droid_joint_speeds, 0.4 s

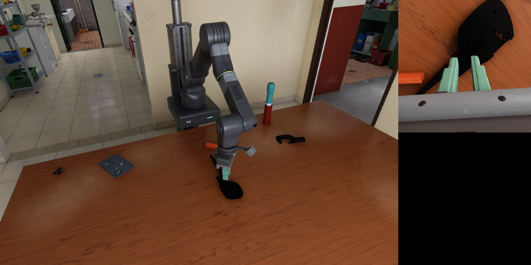R joints 1 58 63 0 59 -50, 683 -74 54, -1 0 -100, 76 -65 -1, 18. Torso joints 420. Base. Camera 1305 -374 703, -80 25 -55, 33 94 -4

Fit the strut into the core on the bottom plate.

[0.02, 0.06, -0.04, 0.02, -0.02, -0.06, 1.00, 0.000, 0.000, 0.000, 0.000]
